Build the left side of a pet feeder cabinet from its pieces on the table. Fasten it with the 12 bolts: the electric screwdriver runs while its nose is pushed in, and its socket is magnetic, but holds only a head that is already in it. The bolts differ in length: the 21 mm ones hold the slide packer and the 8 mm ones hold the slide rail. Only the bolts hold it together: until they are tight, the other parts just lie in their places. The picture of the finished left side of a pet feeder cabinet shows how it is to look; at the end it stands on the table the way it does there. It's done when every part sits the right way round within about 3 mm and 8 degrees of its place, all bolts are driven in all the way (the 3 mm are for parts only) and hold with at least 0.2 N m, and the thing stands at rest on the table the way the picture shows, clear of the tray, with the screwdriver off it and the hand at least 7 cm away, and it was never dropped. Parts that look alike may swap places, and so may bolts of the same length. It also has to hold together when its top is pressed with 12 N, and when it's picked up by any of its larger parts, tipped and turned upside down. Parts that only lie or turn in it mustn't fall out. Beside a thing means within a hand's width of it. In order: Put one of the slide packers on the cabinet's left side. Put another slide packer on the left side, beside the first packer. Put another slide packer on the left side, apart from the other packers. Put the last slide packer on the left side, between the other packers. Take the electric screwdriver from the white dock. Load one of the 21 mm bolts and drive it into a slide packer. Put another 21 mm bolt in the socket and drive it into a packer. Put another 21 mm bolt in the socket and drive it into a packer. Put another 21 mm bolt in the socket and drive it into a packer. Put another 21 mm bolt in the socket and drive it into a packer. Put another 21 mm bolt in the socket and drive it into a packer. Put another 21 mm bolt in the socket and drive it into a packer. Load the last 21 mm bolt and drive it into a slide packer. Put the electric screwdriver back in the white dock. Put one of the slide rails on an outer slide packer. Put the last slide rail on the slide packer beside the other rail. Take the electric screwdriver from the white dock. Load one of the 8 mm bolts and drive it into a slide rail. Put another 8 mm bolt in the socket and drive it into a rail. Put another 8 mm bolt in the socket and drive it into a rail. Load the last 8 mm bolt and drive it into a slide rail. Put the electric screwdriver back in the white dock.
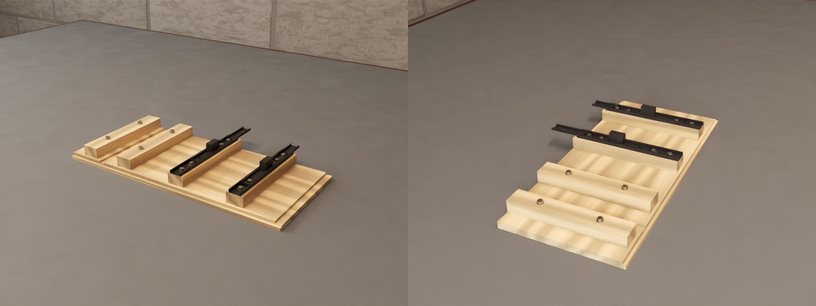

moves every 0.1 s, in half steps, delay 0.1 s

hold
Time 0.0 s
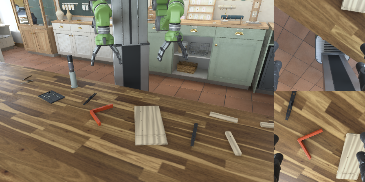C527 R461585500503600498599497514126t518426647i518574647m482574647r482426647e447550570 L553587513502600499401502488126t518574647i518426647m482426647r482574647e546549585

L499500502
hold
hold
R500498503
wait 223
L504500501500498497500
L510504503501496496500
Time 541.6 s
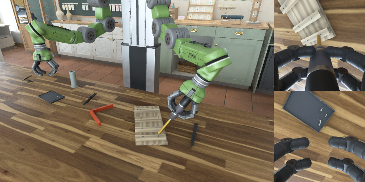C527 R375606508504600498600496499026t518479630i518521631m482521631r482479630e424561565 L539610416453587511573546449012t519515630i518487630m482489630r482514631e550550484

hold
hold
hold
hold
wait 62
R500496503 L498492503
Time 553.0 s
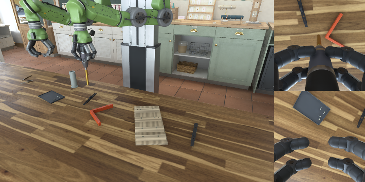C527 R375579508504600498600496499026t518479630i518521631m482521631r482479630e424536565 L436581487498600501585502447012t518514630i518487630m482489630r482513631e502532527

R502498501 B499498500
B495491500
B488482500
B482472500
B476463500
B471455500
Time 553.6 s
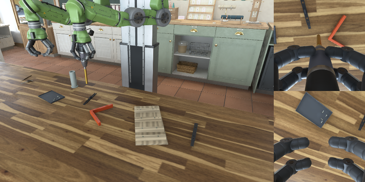C527 R370579515503600498600497499026t518479630i518521631m482521631r482479630e417536576 L432581495498600502585503447012t518514630i518487630m482489630r482513631e495532538

B467449500
B465445499
B463442499
B462441500
B463442500
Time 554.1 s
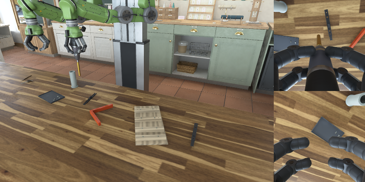C527 R352579545504600498600496499026t518479630i518521631m482521631r482479630e399536604 L414581524498600501585502447012t518514630i518487630m482489630r482513631e478532566

B465445500
B467449499
B470454500
B475461500
B481469500
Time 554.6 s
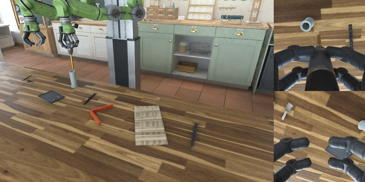C527 R336579572504600497600496499026t518479630i518521631m482521631r482479630e384536630 L397581551498600501585502447012t518514630i518487630m482489630r482513631e462532592

B486479499
B493489500
hold
hold
hold
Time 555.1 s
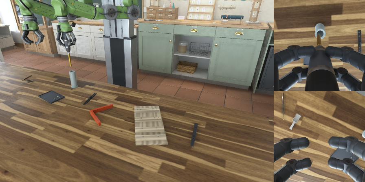C527 R331579580504600497600496499026t518479630i518521631m482521631r482479630e380535636 L392581559498600501585502447012t518514630i518487630m482489630r482513631e458532598

hold
hold
hold
hold
hold
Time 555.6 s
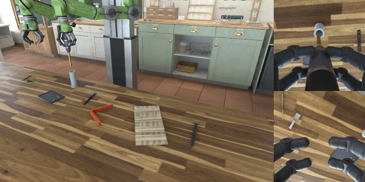C527 R331579579504600497600496499026t518479630i518521631m482521631r482479630e380536636 L393581558498600501585502447012t518514630i518487630m482489630r482513631e458532598

hold
hold
hold
L503500502
L503504502
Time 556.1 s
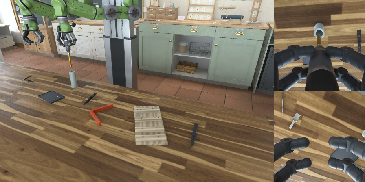C527 R331579579504600498600496499026t518479630i518521631m482521631r482479630e380536636 L393581558498600501585502447012t518514630i518487630m482489630r482513631e458532598

L504508501e500518497
L504508498
L504506498
hold
hold
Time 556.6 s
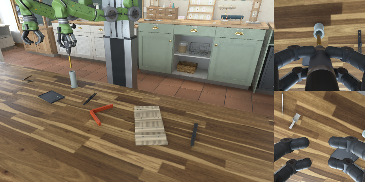C527 R331579579504600497600496499026t518479630i518521631m482521631r482479630e380536636 L393583558498600501585502447012t518514630i518487630m482489630r482513631e458535597

Lr500488493
hold
hold
hold
hold
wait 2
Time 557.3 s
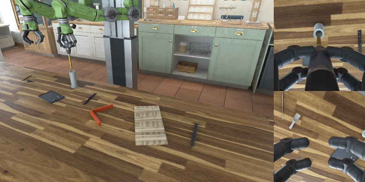C527 R331579579504600498600496499026t518479630i518521631m482521631r482479630e380536636 L393583558498600501585502447012t518514630i518487630m482489630r482513631e458535598

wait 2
L503500502
L503504502
L503514502
L503526502500500497500
L503542502
L502552501498500499500
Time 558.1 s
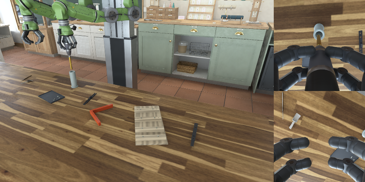C527 R331579579504600498600496499026t518479630i518521631m482521631r482479630e380536636 L393588558500600501585501447012t518514630i518487630m482489630r482513631e458538598

L502562501
L502564501
L502562501
L504558501
L504548501
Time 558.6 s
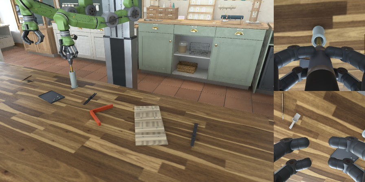C527 R331579579504600498600496499026t518479630i518521631m482521631r482479630e380536636 L393604558500600501585500447011t518514630i518487630m482489630r482513631e459546598

L504536501
L502526501
L503516502
L502506501
hold
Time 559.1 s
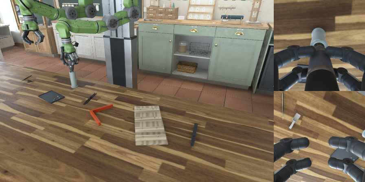C527 R331579579504600498600496499026t518479630i518521631m482521631r482479630e380536636 L393613558500600501585501447011t518514630i518487630m482489630r482513631e459549598

hold
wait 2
L503498502
L503502502
L502508501
L503510500
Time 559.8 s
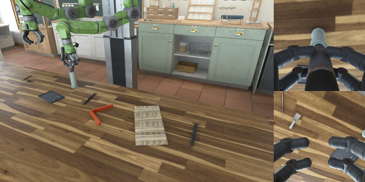C527 R331579579504600498600496499026t518479630i518521631m482521631r482479630e380536636 L393614558500600501585501447011t518514630i518487630m482489630r482513631e459549599

L503508500
L502508501i500510494
L502508501
L503508502
L504502501
